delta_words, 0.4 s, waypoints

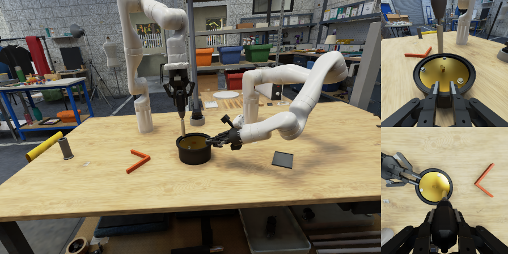R -57 228 816, 0 100 0, -100 0 -1, 33. L 67 402 761, -81 37 45, 48 0 88, 20. Camera 501, -3 40 92, 100 7 0

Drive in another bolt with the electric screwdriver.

R right 22 up 3 near 61 tipaway 0 close 10 L down 5 tipaway 0
